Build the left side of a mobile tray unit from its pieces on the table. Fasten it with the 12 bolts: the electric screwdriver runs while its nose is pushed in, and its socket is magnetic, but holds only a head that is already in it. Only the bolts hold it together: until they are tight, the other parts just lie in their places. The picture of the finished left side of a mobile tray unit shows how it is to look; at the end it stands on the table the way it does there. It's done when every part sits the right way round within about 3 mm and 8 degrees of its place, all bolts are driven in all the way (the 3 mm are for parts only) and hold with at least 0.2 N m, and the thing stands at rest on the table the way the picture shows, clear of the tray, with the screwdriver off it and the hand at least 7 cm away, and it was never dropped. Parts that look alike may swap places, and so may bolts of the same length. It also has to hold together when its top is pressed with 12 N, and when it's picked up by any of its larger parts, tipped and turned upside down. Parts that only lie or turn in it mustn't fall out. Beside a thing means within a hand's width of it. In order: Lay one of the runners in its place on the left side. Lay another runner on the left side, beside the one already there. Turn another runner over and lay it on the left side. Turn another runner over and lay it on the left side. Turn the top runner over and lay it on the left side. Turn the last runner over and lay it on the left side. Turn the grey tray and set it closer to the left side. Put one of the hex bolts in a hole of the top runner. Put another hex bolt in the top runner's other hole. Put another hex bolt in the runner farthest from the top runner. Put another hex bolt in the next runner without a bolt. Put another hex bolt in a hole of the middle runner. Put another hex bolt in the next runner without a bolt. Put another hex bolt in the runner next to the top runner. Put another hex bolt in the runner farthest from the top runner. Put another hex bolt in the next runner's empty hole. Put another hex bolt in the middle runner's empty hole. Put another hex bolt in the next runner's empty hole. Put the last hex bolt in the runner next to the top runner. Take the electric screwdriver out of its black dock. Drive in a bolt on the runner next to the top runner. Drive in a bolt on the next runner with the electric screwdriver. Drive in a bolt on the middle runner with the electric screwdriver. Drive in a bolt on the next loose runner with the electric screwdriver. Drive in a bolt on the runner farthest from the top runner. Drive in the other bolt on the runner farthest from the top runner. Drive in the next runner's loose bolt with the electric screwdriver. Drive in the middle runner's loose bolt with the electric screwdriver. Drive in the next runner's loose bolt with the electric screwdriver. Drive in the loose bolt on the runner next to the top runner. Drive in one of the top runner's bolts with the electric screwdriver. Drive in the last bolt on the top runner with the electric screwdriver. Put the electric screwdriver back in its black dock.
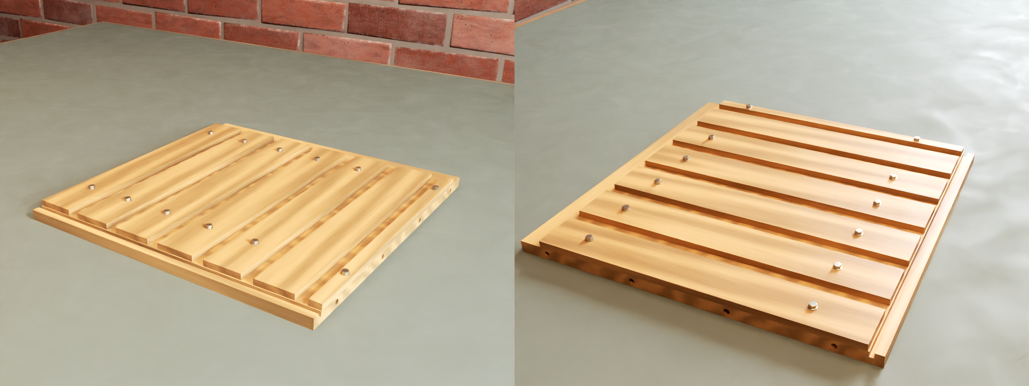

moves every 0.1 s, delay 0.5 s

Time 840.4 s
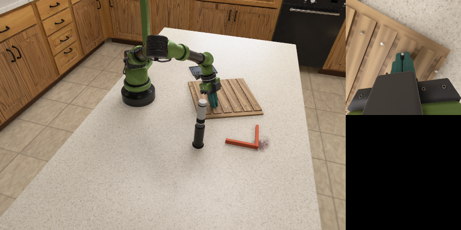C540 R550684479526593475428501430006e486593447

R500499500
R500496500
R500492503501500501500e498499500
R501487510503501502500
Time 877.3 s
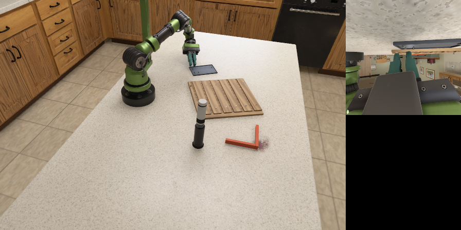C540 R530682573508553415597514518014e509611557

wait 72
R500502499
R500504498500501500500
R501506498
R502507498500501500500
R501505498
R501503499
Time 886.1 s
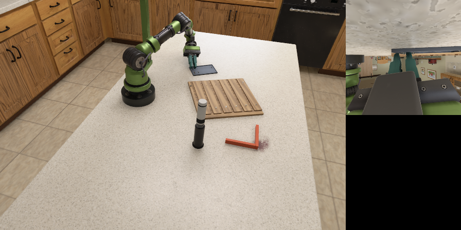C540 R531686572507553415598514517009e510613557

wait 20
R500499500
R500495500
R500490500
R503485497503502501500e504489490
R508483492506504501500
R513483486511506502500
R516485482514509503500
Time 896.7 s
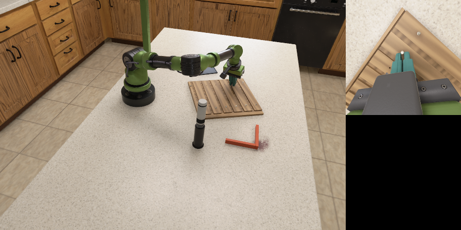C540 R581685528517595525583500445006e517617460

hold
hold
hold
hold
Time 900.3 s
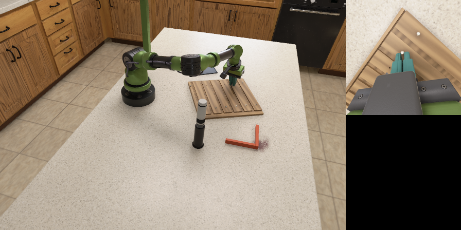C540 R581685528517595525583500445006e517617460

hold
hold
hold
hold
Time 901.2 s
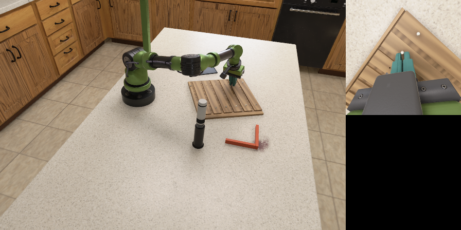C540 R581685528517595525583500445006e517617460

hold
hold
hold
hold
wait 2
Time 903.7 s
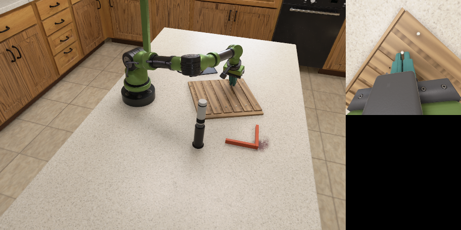C540 R581685528517595525583500445006e517617460

hold
hold
hold
hold
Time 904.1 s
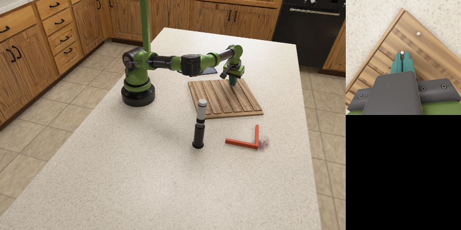C540 R581685528517595525583500445006e517617460

hold
hold
hold
hold
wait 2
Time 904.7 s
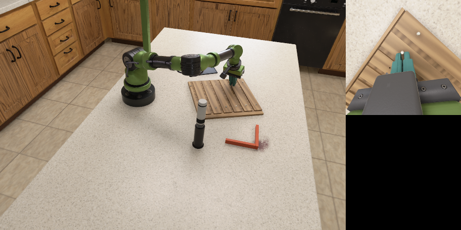C540 R581685528517595525583500445006e517617460

hold
hold
R500500500500500500515
R500500500500500500508
hold
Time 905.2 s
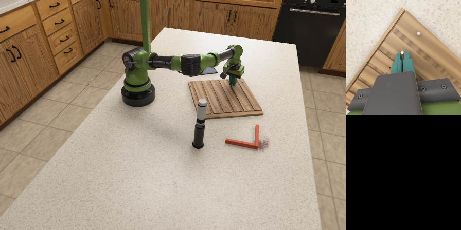C540 R581685528517595525583500445006e517617460

hold
hold
hold
hold
R500497500
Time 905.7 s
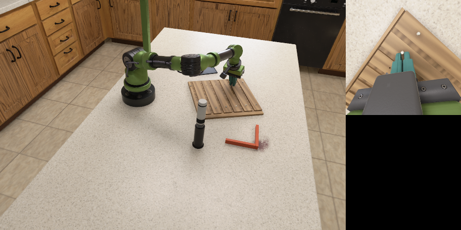C540 R581685528517595525583499445013e517617460

R500494501
R497489503499498502500
R492486505497496504500e503491508
R487486508493493506500
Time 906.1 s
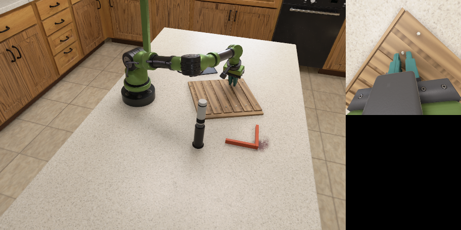C540 R581685528517595525583500445014e517617460

R481487512489489508500
R475489515486486511500
R471492517483484512500
R469495519482484512500e512483544
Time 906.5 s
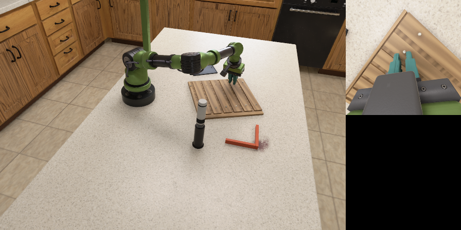C540 R579680530513597522585501448014e517614461

R469496520481484511500
R470497520480484509500
R471497519479485508500
R472498519479485507500e504493552
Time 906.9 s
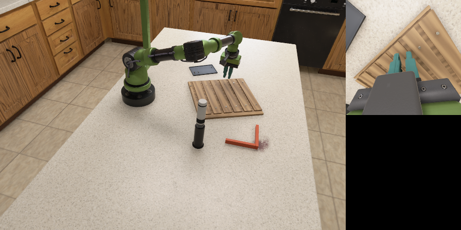C540 R568676536495600501594505466014e521605475

R473499520479485506500
R473501520479486504500
R473503519478486502500
R474504519478486501500
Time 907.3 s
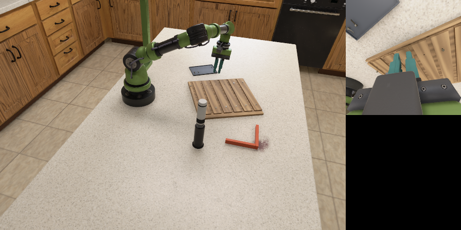C540 R555674545485594469598511486014e524599496

R475505520478486500500
R477507519480488498500
R479509517483489497500
R484511513487491497500e489515534
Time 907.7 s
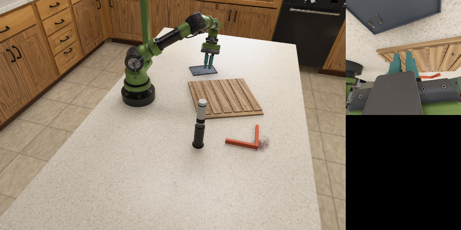C540 R545675552489581442599514501014e523598519

R490512510491494498500
R495511505495497499500
R497508502
R499505500
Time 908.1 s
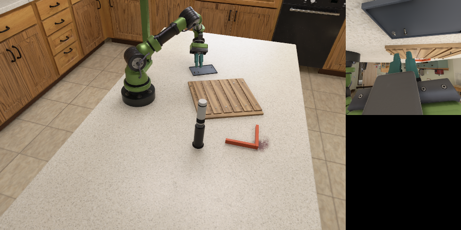C540 R535678560503560420598514515014e516602541

R500502500500500500500
hold
hold
hold
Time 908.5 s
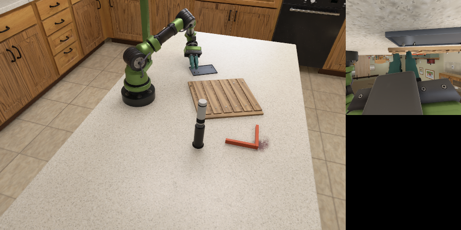C540 R532682562509553416597514519014e514606549

hold
hold
hold
hold
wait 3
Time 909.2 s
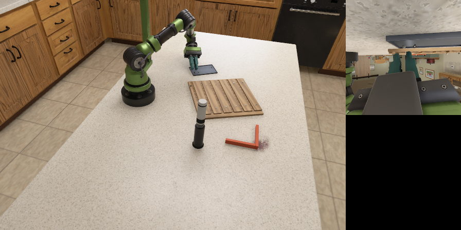C540 R532682562510553416597514519014e515607549

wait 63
R500501500
R501503499
R502505499500501500500
R502506499
R502506499
R501504499
R500503500
hold
hold
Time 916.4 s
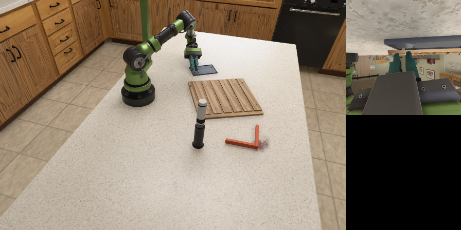C540 R532684562509553415597514518014e515608549

R500500500500500500486
hold
hold
hold
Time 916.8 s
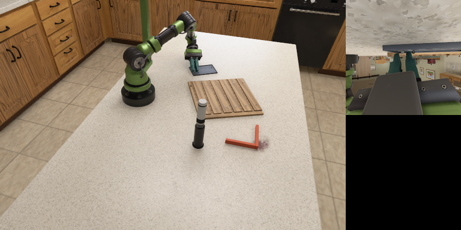C540 R533686562509553415597514519014e515609549

hold
hold
hold
hold
hold
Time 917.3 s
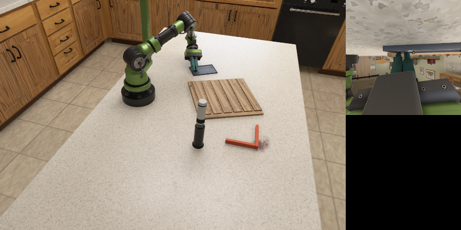C540 R533686562509553415597514519006e515609549

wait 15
R500498500
R500494500
R501490499501501500500
R502486497503502501500
R505483493506504502500
R509483489511506502500e511484467
R512486485515509503500
R515491481519512502500
R517496480521513501500
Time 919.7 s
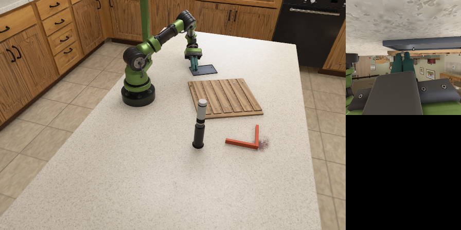C540 R533683562508554416597514518006e515606547

R518498480522514500500
R518498480522514499500
R519498480522514497500e503500438
R520498481522515495500
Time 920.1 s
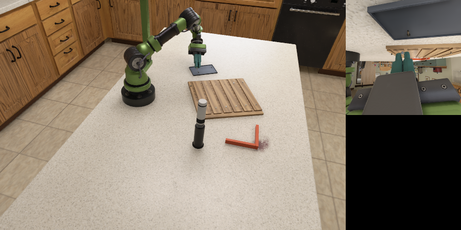C540 R537676556497568427598515510006e521599529

R521499481522515494500
R522501480521515493500
R523502480520515492500e488513443
R523502480520516490500
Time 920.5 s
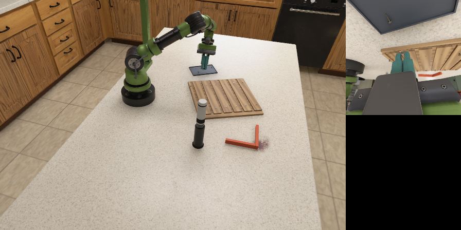C540 R545675548486588454599513495006e524597504

R523503479519516488500
R522504479518516488500
R521507480516515489500e480524458
R518510483513512490500
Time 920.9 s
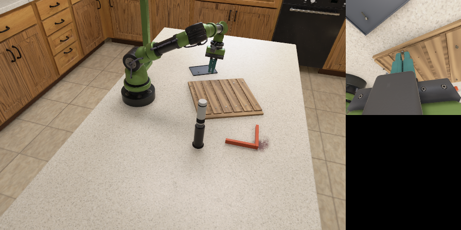C540 R554675540488599488597509476006e521601479

R513512489509509492500
R508511494505506495500
R504509497
R502507499
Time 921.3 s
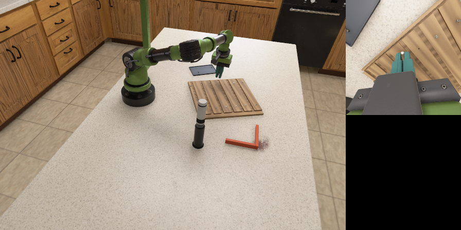C540 R564676531505599516589503455006e512609459

hold
hold
hold
hold
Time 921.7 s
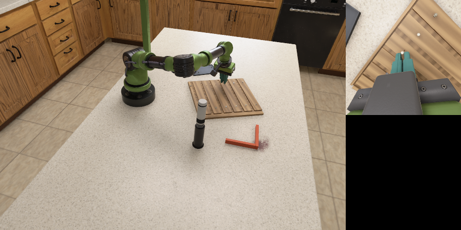C540 R568681527517595527584500445006e509615452

hold
hold
hold
hold
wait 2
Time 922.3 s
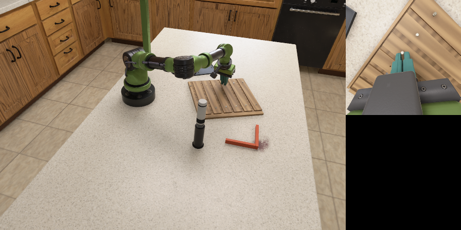C540 R569682527517595526584500445006e510615452

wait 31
R499502500502500498500
R499504500504500497500
R499504500
R500503500
R500503500
R501503500
hold
hold
hold
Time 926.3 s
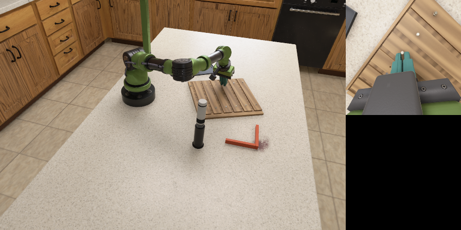C540 R568684527520593530584500445006e508617450

hold
hold
hold
hold
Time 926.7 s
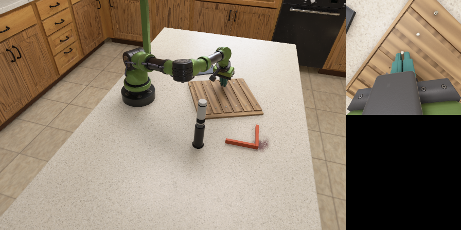C540 R569685527520593530584500445006e508618450

hold
hold
hold
hold
